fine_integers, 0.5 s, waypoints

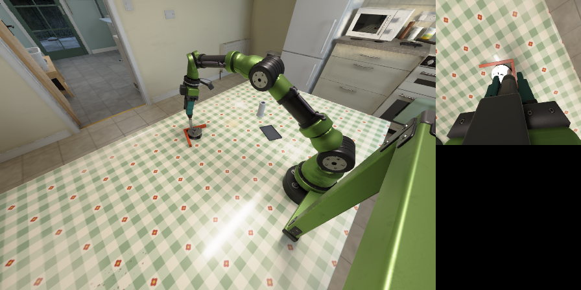R 588 127 150, 11 24 -96, 93 -36 2, 37. Camera 38 445 547, 50 -47 -73, -69 -73 0
58805,12692,14997,-24576,-16889,-3526,3669

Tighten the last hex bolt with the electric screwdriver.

58818,13048,15330,-24783,-17044,-3015,0
